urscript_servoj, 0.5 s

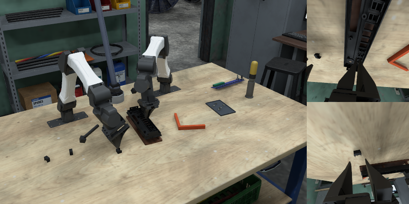R joints 5 24 92 60 60 -80, 441 -221 50, 3 50 -87, -100 7 1, 40. L joints 46 35 66 66 100 36, 368 -18 84, 27 -4 -96, 16 99 1, 6. Camera 1456 -687 853, -74 48 -48, 54 84 0
servoj([0.0826, 0.4204, 1.5998, 1.0425, 1.0514, -1.3916]) # right
rq_move(120) # right
servoj([0.8094, 0.6152, 1.1485, 1.1596, 1.7402, 0.6287]) # left
rq_move(234) # left

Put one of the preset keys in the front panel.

servoj([0.0823, 0.4261, 1.6532, 0.9772, 1.0514, -1.3882]) # right
